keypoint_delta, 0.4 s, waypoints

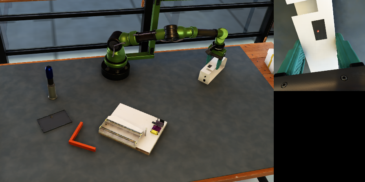R 536 1175 1538, 0 100 0, -79 0 61, 55. Camera 1243, 5 68 73, 100 -7 0

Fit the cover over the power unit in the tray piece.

R500430499492500506508500494
